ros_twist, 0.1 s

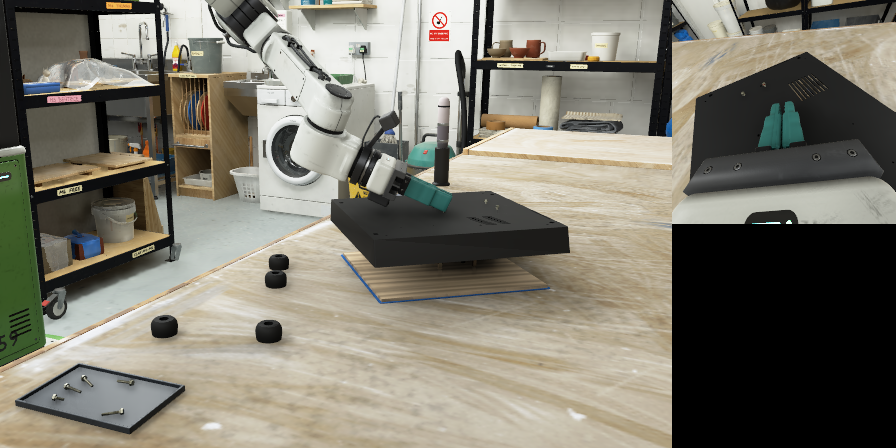R 766 257 122, 86 32 -39, 35 -94 0, 6. Base. Camera 1128 -802 375, -45 85 -26, 88 47 0

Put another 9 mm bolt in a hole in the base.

twist: {linear: {x: -0.001, y: 0.013, z: -0.004}, angular: {x: 0.00, y: 0.00, z: 0.00}}
gripper: {position: 0.000}
cmd_vel: {linear: {x: 0.000, y: 0.000}, angular: {z: 0.00}}
